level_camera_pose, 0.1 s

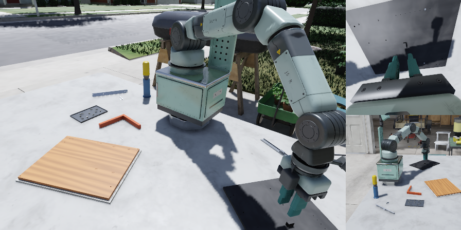R 300 444 363, 0 100 1, 25 1 -97, 26. Camera 527, 1 48 88, 100 -3 0
R575611341500600501525501403026

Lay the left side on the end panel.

R578617341500600501523501403026
